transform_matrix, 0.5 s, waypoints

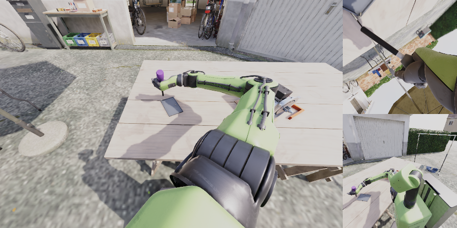R 558 -422 169, 99 3 12, 2 93 -36, 0, tips 25 60 120, 16 60 124, 6 38 71, -9 35 65. Base. Head -48 50. Camera 102 -58 535, 43 -48 -77, -74 -67 0
matrix: 0.122 0.017 0.992 0.558 -0.360 0.933 0.028 -0.422 -0.925 -0.361 0.120 0.169; gripper: 0.000; thumb: 0.025 0.060 0.120; index: 0.016 0.060 0.124; middle: 0.006 0.038 0.071; ring: -0.009 0.035 0.065
base: 0.000 0.000 0.000
head: -0.838 0.871

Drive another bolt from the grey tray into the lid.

matrix: -0.082 0.186 0.979 0.567 -0.164 0.967 -0.197 -0.438 -0.983 -0.177 -0.049 0.147; thumb: 0.016 0.083 0.105; index: 0.021 0.032 0.109; middle: 0.007 0.039 0.068; ring: -0.009 0.037 0.061
head: -0.836 0.872
